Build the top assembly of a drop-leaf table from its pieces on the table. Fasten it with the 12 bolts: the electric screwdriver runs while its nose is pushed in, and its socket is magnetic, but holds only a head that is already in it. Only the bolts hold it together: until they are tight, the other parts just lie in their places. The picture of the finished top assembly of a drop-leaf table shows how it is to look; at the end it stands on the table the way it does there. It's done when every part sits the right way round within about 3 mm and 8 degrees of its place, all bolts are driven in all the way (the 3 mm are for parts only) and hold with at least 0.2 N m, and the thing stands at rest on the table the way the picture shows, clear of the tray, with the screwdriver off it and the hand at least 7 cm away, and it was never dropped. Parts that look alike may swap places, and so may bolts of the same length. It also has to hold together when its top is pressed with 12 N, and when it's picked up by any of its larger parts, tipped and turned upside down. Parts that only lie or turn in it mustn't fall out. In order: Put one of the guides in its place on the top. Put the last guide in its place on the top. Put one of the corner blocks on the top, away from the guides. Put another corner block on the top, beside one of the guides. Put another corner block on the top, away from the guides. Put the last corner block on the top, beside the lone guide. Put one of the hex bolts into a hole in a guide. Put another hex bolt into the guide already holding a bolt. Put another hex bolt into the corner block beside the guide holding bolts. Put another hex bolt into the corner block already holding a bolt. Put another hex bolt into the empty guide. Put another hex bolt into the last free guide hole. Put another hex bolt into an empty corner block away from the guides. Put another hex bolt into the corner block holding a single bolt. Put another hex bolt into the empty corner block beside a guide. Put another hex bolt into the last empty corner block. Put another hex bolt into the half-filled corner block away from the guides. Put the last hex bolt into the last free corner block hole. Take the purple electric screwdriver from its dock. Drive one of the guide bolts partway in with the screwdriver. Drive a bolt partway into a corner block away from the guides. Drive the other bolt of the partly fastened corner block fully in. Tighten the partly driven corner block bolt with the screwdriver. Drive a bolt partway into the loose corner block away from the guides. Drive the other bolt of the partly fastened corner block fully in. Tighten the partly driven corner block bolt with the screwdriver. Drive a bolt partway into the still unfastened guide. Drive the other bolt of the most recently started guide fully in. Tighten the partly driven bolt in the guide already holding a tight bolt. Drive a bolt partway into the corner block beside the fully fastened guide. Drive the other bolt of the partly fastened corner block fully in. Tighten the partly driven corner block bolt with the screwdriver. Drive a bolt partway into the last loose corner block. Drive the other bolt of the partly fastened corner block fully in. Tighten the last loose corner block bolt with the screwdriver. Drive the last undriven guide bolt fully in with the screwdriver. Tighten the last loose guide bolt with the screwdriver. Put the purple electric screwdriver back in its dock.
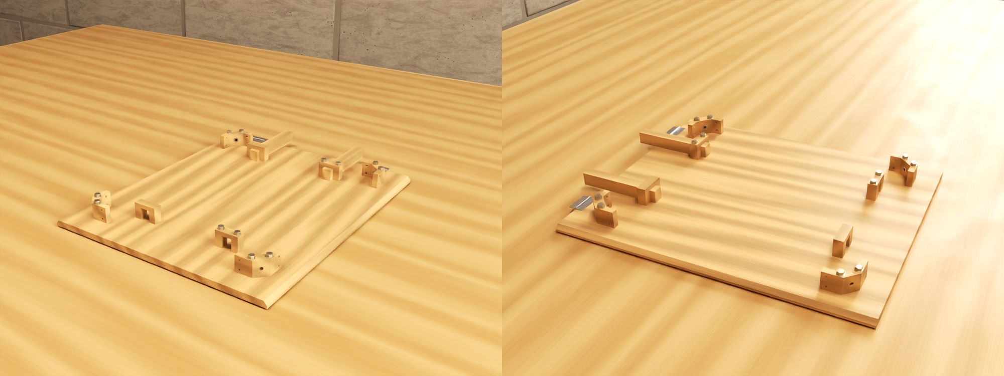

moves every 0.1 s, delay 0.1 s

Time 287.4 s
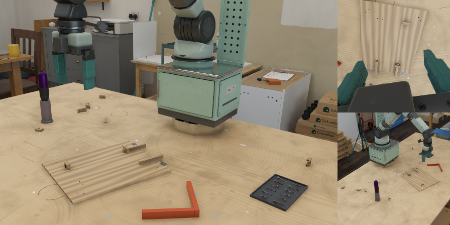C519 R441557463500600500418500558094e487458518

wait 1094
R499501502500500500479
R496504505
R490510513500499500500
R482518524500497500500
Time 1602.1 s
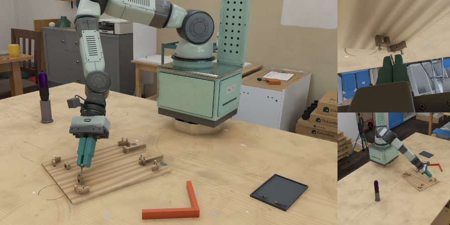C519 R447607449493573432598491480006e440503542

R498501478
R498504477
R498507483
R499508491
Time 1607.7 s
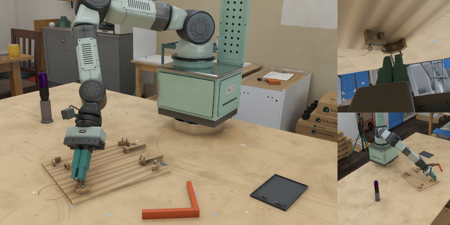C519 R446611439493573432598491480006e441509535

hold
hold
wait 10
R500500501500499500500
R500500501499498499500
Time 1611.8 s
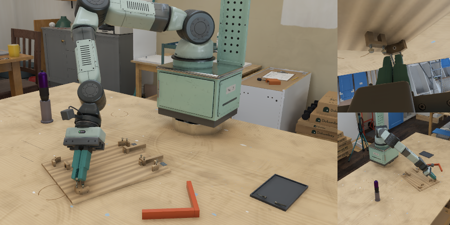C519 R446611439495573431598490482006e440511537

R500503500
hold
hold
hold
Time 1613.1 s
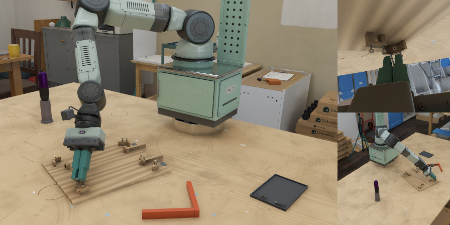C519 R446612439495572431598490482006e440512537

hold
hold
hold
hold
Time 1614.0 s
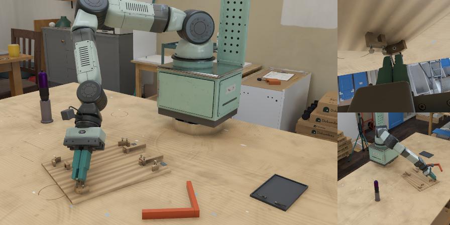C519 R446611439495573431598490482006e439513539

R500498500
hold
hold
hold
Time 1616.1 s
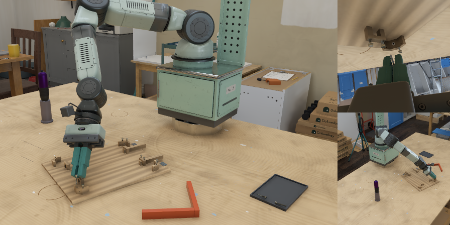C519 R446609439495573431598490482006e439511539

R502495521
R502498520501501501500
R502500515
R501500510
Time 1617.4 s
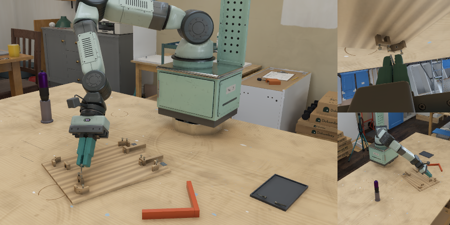C519 R447607449494574432598491481006e438508547

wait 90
R500500496
R500500491
R499501483
R497502477
R497505479
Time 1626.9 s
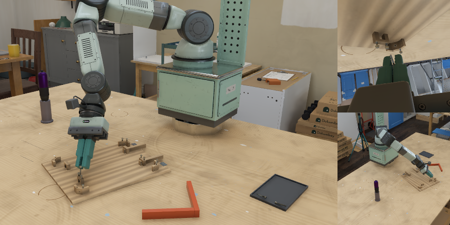C519 R446607445494573432598491481006e438508543

R498508487
R500508494
R500506498
R500503500
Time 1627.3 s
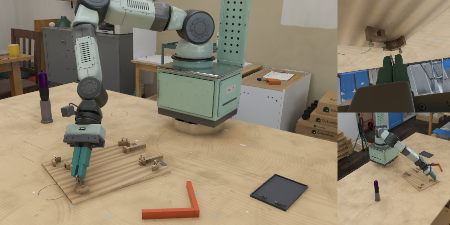C519 R446610439494574433598491481006e440511537

hold
R500501500
hold
hold
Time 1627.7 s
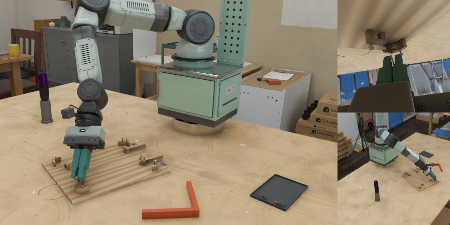C519 R446611439494573432598491481006e440512537

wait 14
R500501500
R500502500
R500503500
hold
R500502500
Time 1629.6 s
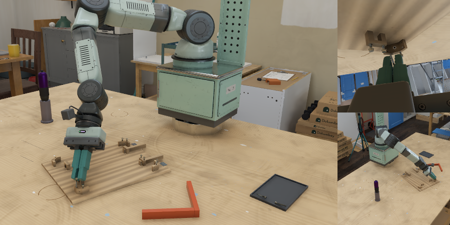C519 R446611439494574433598491481006e439512537

hold
R500503501
hold
hold
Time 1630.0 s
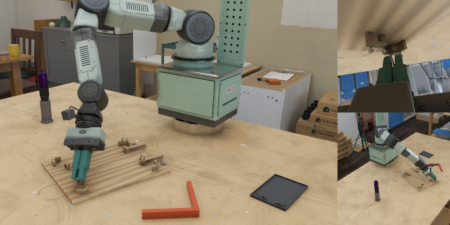C519 R446612439494573432598491481006e439513538

R499502500
hold
hold
hold
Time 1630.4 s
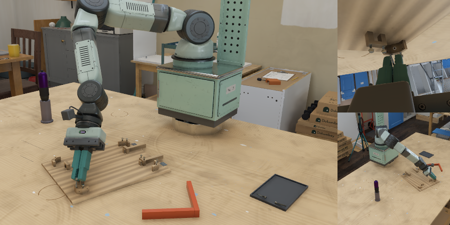C519 R446612439494573432598491481006e439513538

hold
hold
hold
Re497508506
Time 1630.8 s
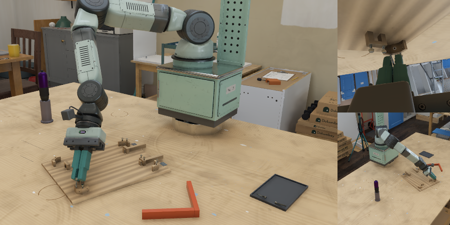C519 R446612439494573432598491481006e439513538

hold
hold
hold
hold
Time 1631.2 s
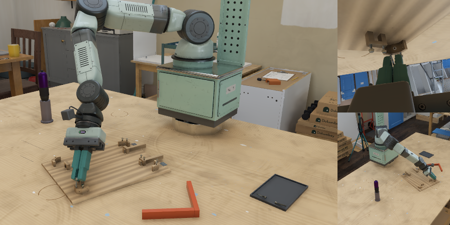C519 R446612439494573432598491481006e438515539

hold
R500501501
R500500501
R500498500
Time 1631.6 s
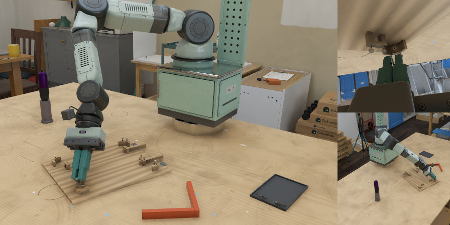C519 R446612439494573432598491481006e438515540

R500497500
R500497500
hold
hold
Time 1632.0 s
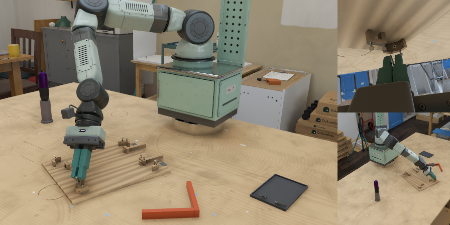C519 R446611439494574433598491481006e439514539

hold
hold
hold
hold
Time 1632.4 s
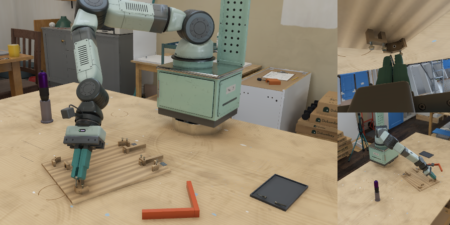C519 R446611439494574433598491481006e439514539

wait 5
R500500499499499499500
R499500499
R499500499499499499500
hold
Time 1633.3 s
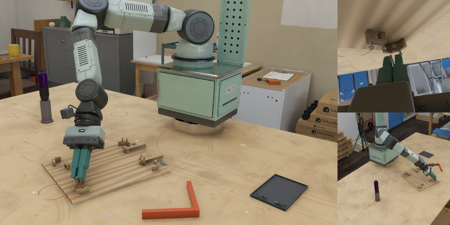C519 R445611439495573432598490482006e438514540

hold
hold
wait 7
R500500501499500502500
R500500501498500503500
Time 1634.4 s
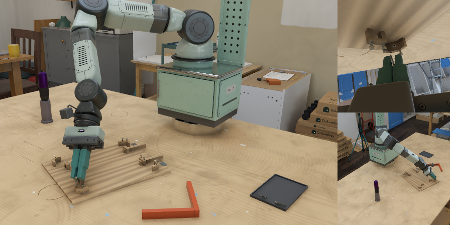C519 R445611439495573431598490482006e438514540

hold
hold
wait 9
R500501500
hold
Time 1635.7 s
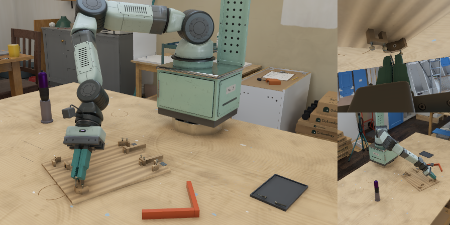C519 R445611439494571430598492483006e437517542

R500502500
R500502500
R500503500
R500502500
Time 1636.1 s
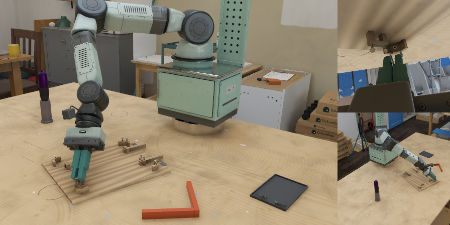C519 R445611439494571430598492483006e437517542

R500502500
R500503500
hold
hold
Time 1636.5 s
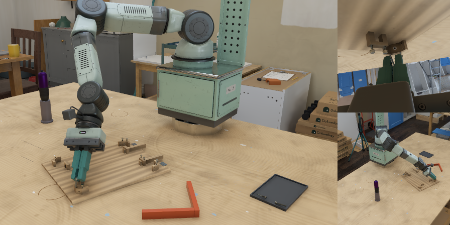C519 R446612439494571430598492483006e437518542

hold
R500502501
hold
hold
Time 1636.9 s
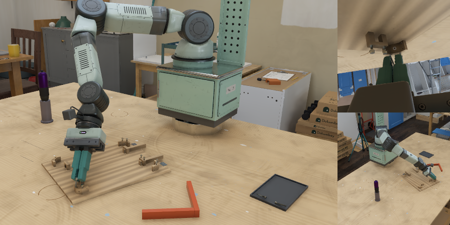C519 R446612439494571430598492483006e437518542

hold
hold
hold
hold
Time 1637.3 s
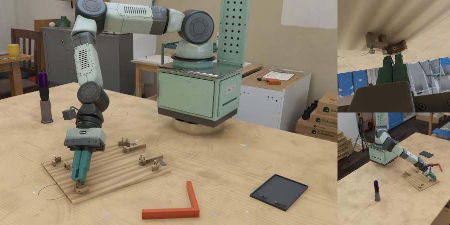C519 R446612439494571430598492483006e437518542

Re499503501
hold
hold
hold
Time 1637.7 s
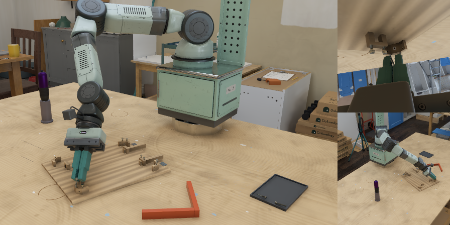C519 R446612439494571430598492483006e437519543

hold
hold
hold
R499501500
R499500500
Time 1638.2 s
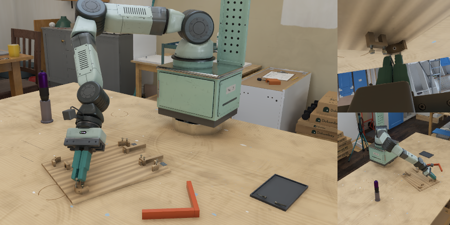C519 R446612439494571430598492483006e437519543

R499499500
R499497501
hold
hold
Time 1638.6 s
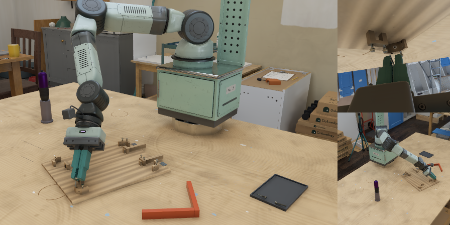C519 R445611439494571430598492483006e437518542

hold
hold
hold
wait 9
R500496500
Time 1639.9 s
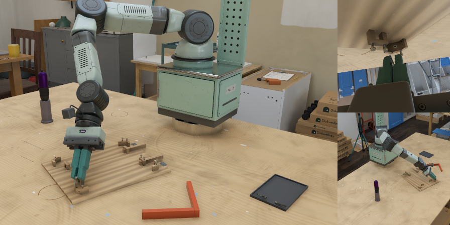C519 R445611439494571430598492483006e437518543

R501491501
R502490509501500500500
R503492518502501499500
R502495520
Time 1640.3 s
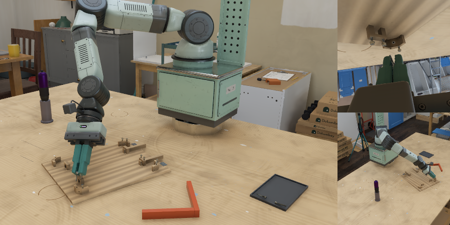C519 R446608442493572431598492482006e437515544

R503498518501501499500
R502500513
R501500508501500499500
hold
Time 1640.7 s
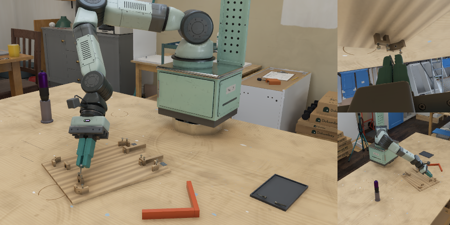C519 R447607448493573432598491481006e436513550

R500500501
hold
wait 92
R500500498
R499500495
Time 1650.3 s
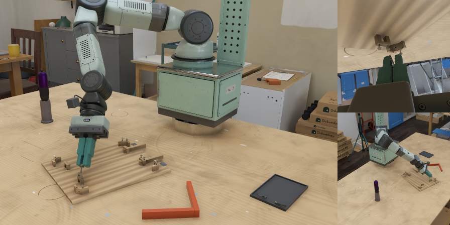C519 R447607449494573432598490481006e436512550

R498500489
R496501481
R496503477
R498506482
